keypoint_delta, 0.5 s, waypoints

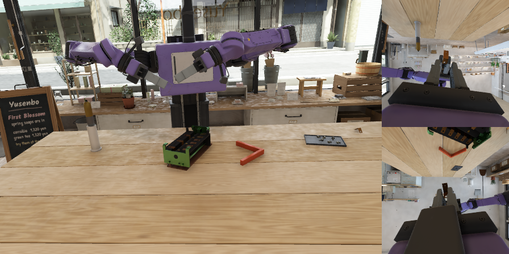R -105 170 895, 84 54 -3, -8 17 98, 13. L -49 154 901, -89 44 -14, 7 -17 -98, 27. Base. Camera 475, -2 35 94, 100 6 0

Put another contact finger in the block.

R512501497502499507502498498 L512500501503500496501501496 B500500501
